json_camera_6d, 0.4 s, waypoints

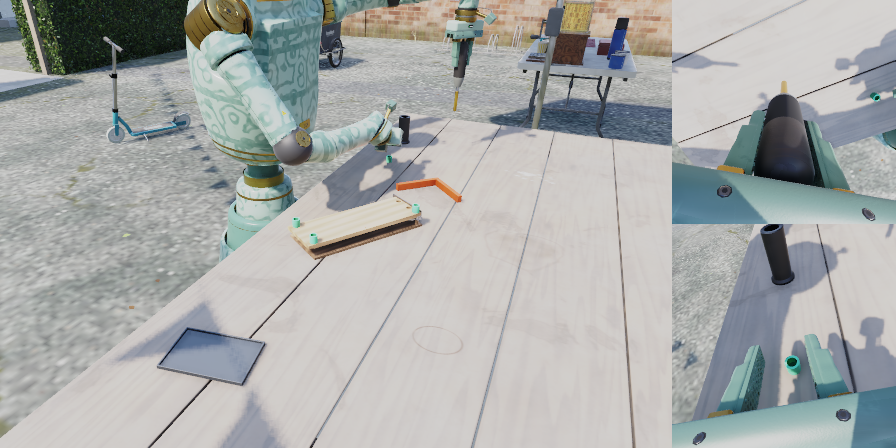R 163 -257 1512, 27 1 96, 95 14 -27, 39. L 391 -508 1523, -1 88 48, -87 23 -43, 36. Base. Camera 577, 0 -88 -48
{"right": {"position": [0.163, -0.257, 1.512], "rotation": [0.139, -0.990, -0.032, 0.952, 0.142, -0.270], "gripper": 0.039}, "left": {"position": [0.391, -0.508, 1.523], "rotation": [0.490, 0.421, -0.763, -0.872, 0.230, -0.433], "gripper": 0.036}, "base": [0.000, 0.000, 0.000]}

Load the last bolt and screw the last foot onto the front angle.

{"right": {"position": [0.166, -0.218, 1.543], "rotation": [0.143, -0.989, -0.033, 0.950, 0.146, -0.276], "gripper": 0.031}, "left": {"position": [0.391, -0.510, 1.523], "rotation": [0.491, 0.423, -0.762, -0.871, 0.231, -0.433], "gripper": 0.025}, "base": [0.000, 0.000, 0.000]}
